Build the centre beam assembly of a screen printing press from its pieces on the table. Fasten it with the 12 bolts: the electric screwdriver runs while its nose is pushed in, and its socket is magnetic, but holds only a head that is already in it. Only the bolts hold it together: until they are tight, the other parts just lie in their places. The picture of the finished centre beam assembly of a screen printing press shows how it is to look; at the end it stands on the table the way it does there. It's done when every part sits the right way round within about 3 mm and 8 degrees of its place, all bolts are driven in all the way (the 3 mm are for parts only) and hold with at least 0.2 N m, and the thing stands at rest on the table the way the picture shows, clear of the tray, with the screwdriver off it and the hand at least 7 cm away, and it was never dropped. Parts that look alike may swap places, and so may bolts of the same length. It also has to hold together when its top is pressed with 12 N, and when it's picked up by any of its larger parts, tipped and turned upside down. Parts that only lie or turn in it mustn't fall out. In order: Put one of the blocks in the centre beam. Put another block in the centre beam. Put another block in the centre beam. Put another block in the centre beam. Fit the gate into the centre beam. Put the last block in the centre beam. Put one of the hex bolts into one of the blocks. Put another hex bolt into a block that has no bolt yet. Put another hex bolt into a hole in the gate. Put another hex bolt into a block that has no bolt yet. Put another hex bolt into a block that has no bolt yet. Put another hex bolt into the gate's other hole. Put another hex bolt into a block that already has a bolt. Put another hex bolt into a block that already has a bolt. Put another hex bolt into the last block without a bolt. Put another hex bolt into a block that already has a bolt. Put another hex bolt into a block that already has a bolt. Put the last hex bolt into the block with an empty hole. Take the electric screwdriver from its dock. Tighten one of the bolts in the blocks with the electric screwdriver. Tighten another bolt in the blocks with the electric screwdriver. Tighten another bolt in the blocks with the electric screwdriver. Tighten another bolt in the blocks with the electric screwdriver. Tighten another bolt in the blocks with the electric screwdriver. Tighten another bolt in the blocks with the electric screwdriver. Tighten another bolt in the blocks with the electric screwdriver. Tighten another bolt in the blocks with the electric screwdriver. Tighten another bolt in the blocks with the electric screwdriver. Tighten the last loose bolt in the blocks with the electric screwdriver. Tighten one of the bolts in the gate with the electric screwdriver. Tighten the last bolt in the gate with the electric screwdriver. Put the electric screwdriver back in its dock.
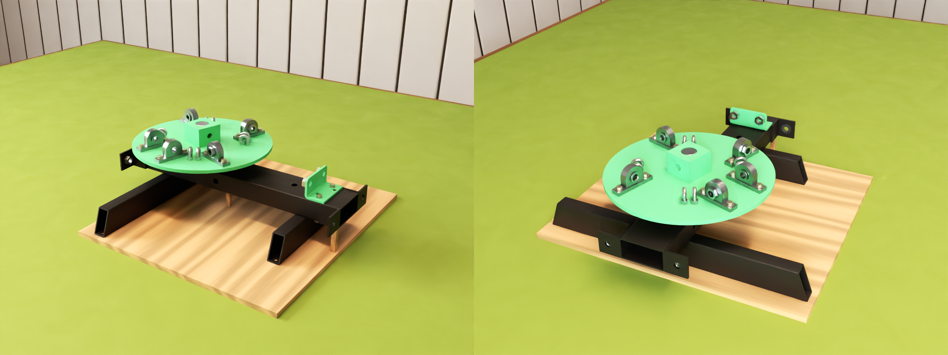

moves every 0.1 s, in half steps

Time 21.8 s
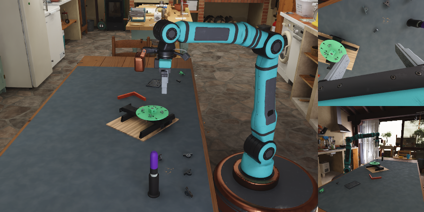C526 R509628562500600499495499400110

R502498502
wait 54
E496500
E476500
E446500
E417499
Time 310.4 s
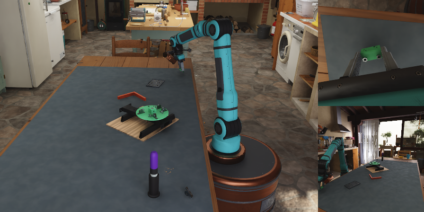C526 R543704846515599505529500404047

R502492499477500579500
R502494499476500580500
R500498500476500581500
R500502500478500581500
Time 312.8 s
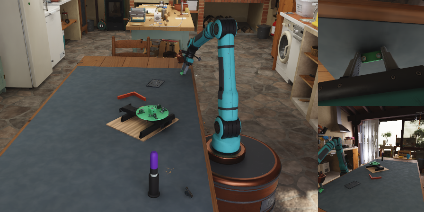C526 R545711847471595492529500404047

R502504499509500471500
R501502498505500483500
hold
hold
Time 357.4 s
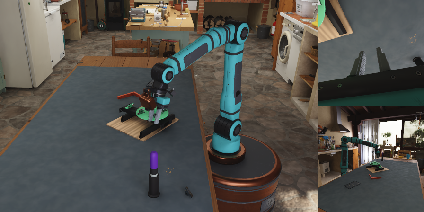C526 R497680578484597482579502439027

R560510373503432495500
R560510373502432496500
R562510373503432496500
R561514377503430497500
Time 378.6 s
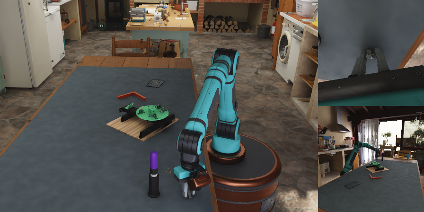C526 R534712495502600499588499547023

R502470501
R502446501496500498500
R503420504491500495500
R501404507476500490503
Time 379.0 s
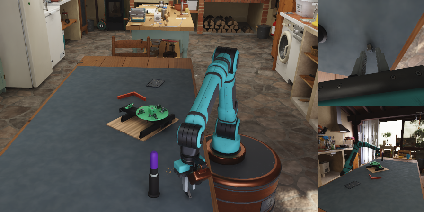C526 R534704495503600497588499547023

R496392512457500479500
R492398516441500471500
R490420519431500464500
R490454519428500462500
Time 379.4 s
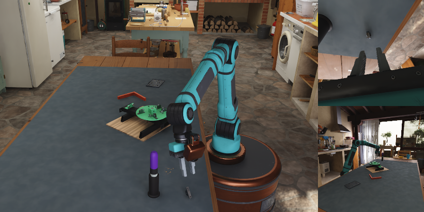C526 R533689497519592466588499547026

R491490520426502461500
R491522518430502465504
R492550511440504472500
R496564503457502479497
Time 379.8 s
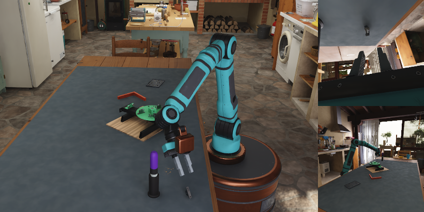C526 R531693499534569436588500547030

R500564496474502489500
R504550493
hold
R504512497
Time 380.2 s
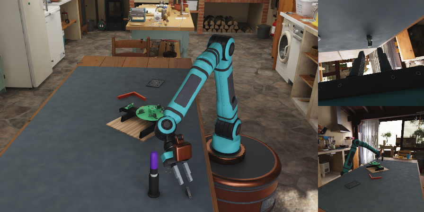C526 R531701498536562431589500546028

hold
R502498501
hold
hold
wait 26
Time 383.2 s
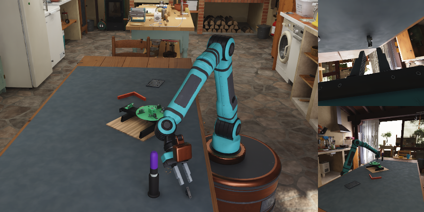C526 R531701498536562431589500546027

R502498501500500500496
R506510497
R510524489502498501500
R512536486
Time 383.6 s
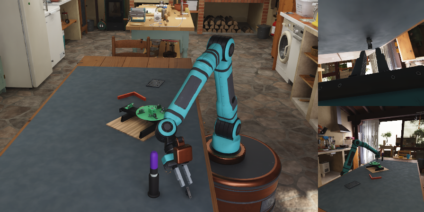C526 R532703497536563431588500547023

R510538485
R508532489500500500500
R508526493
R506516497
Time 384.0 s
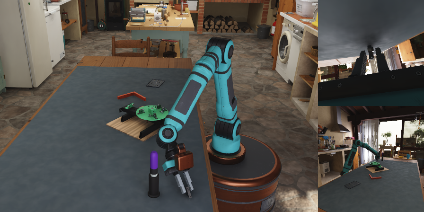C526 R533709495536563431588500547023

R505508498
R504502500
R504500502
hold
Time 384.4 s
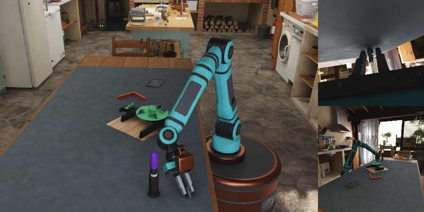C526 R533710495536563431588500547023

R502498501500500500484
hold
hold
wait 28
R504492502502500501508
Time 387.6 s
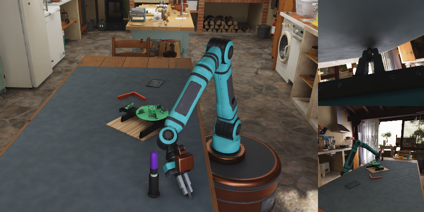C526 R533710495536563431588500547012

R504482502507500504500
R504476502518500509500
R501476503532500517500
R501478503545500526500
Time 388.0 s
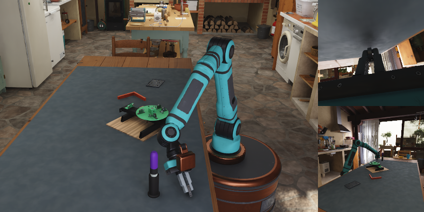C526 R534708495534570437588499547012

R498482504556500532508
R500484504564500537500
R497486505570500540500
R495488504573502542500
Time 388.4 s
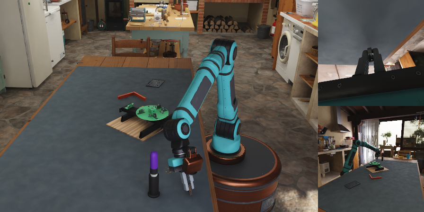C526 R534706495520591464588499548012

R494490506573502542500
R494492506573502542500
R496496507573502541500
R497498505576502540500
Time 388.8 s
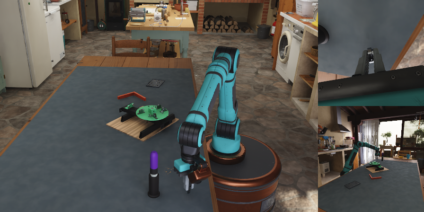C526 R533705496498600504588500547012

R498498504576500540500
R500500504574500539500
R501504507572500538500
R501506507567500536500
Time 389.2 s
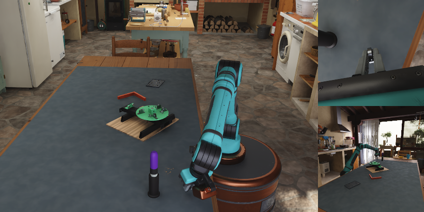C526 R533706496479590538588500547012

R502510505560500532500
R503512504548500525500
R503518504532500517500
R503518504513500505500
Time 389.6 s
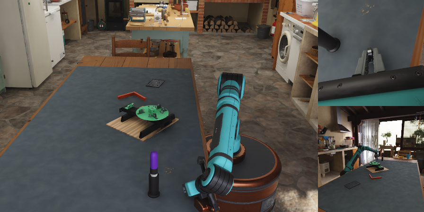C526 R532708497465568565588500547012

R504512500494500494500
R504508497477500488500
R505508496468500483500
R505508496463500480508
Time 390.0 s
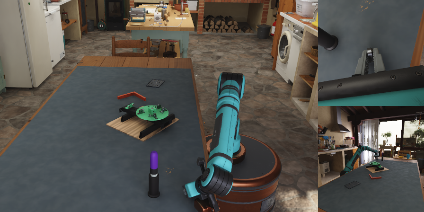C526 R533710496467573560588500547013

R506508497464500478500
R506506497462500477500
R506504497463500480500
R504504497463500480500
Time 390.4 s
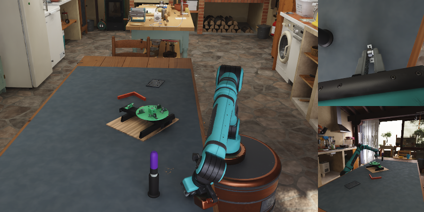C526 R533711495475585546588500547013

R504502497463500480500
R504504497463500480500
R504504497463502480500
R504504497463500480500
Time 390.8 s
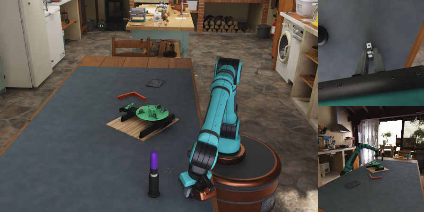C526 R534711494485595528588500547013

R504504497463500480500
R504502497470500484500
R503502499
R502502501491500495500
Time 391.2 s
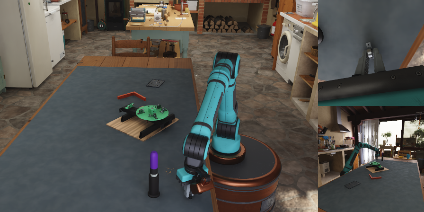C526 R534712494495599509588500547013

hold
hold
hold
hold
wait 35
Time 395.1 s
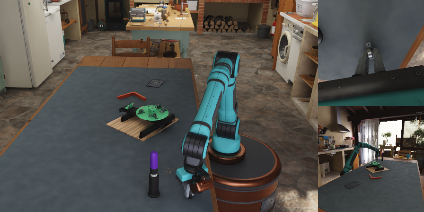C526 R534712494496600508588500547012

R504502502500500500490
R504500502
R504500502500500500515
R504500502500500500509
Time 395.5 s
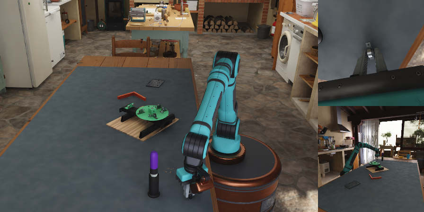C526 R534712494496600508588500547026

hold
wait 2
R500490504
R496484507
R496488512
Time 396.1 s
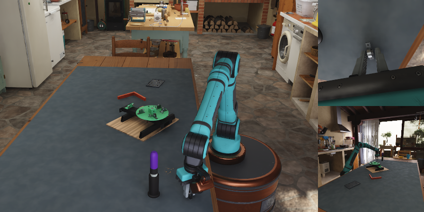C526 R534711494496600508588500547021

R496498512
hold
R499502506
hold
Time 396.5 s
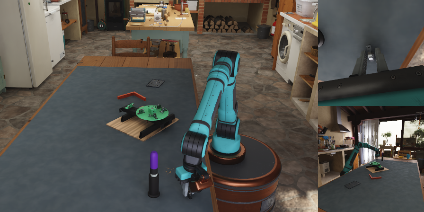C526 R533712495496600508588500547021

R501496503500500500486
hold
hold
hold
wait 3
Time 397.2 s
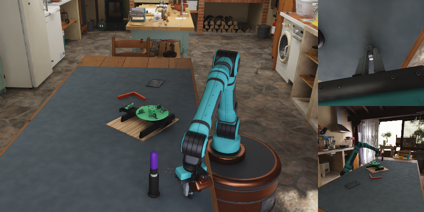C526 R533712496496600508588500547012

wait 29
R501488503
R500470509
R495452522
R488438544
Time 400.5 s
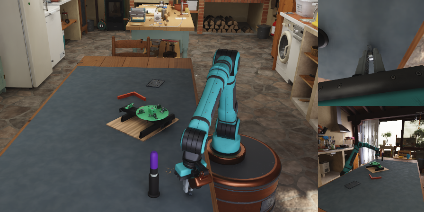C526 R533707497496600508588500547012

R480434568500498500500
R475434591
R470438608500496500500
R466446618
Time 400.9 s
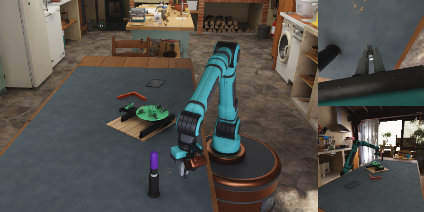C526 R528697512496600507588500548012

R465452624500496500500
R465458627
R465460629
R466460630500498500500
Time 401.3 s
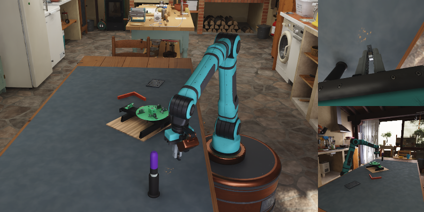C526 R522691532496600507587500549012

R469462629500496500500
R468466629
R466472631502496501500
R466474630
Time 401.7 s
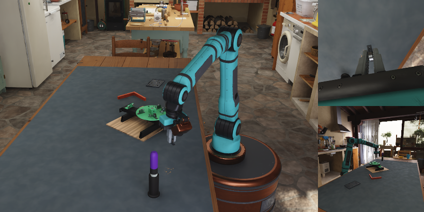C526 R516686553496600507586500551012

R467476631
R466476631502498501500
R466478631
R463480632500496500500
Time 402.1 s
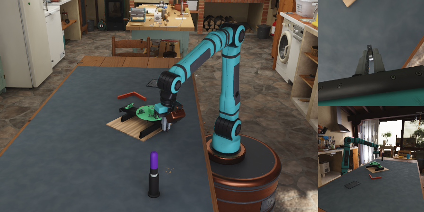C526 R511683574496600507585500552012

R464482633
R463484632502496501500
R465486632
R465488634502496501500
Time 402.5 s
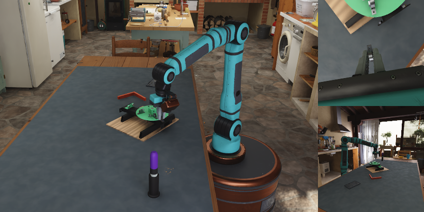C526 R504681596496600507584500554012

R465488634
R462490633
R460492631501498503500
R460496634502496501500
